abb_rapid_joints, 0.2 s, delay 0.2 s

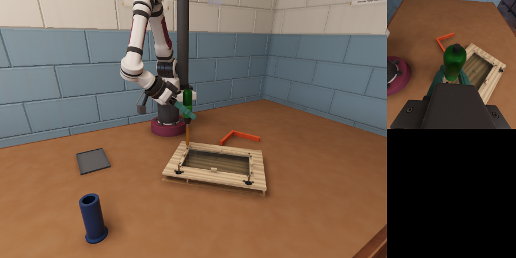R joints 42 25 121 -115 -86 53, 268 -41 171, 8 75 -66, 99 -11 0, 31. Camera 873 -397 426, -78 48 -40, 52 86 2
MoveAbsJ [41.9,25.1,121.3,-115.1,-85.5,53.1], vmax, fine, tool0;
g_MoveTo 31.2;

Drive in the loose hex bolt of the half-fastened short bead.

MoveAbsJ [44.6,30.8,116.7,-112.9,-91.9,54.3], vmax, fine, tool0;
g_MoveTo 0.0;
